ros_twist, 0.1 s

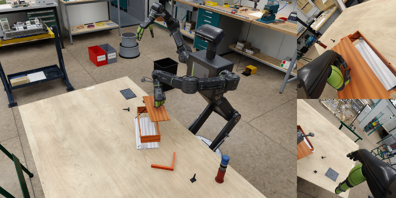R 309 -383 521, 0 0 -100, 100 0 0, 96, tips 15 -12 123, 21 106 124, 4 106 125, -13 107 122, -28 104 102. L 444 -28 162, 4 0 -100, -40 -92 -1, 0, tips 18 -37 107, 19 -53 109, 6 -45 63, -11 -43 56, -21 -42 51. Base. Camera 1194 1019 1103, -45 -69 -56, -84 54 2

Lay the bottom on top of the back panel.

right_twist: {linear: {x: 0.000, y: 0.000, z: 0.000}, angular: {x: 0.00, y: 0.00, z: 0.00}}
right_gripper: {position: 0.096}
right_thumb: {thumb_x: 0.000, thumb_y: 0.000, thumb_z: 0.000}
right_index: {index_x: 0.000, index_y: 0.000, index_z: 0.000}
right_middle: {middle_x: 0.000, middle_y: 0.000, middle_z: 0.000}
right_ring: {ring_x: 0.000, ring_y: 0.000, ring_z: 0.000}
right_little: {little_x: 0.000, little_y: 0.000, little_z: 0.000}
left_twist: {linear: {x: -0.002, y: -0.007, z: -0.014}, angular: {x: 0.00, y: 0.00, z: 0.00}}
left_gripper: {position: 0.000}
left_thumb: {thumb_x: 0.000, thumb_y: 0.000, thumb_z: 0.000}
left_index: {index_x: 0.000, index_y: 0.000, index_z: 0.000}
left_middle: {middle_x: 0.000, middle_y: 0.000, middle_z: 0.000}
left_ring: {ring_x: 0.000, ring_y: 0.000, ring_z: 0.000}
left_little: {little_x: 0.000, little_y: 0.000, little_z: 0.000}
cmd_vel: {linear: {x: 0.000, y: 0.000}, angular: {z: 0.00}}
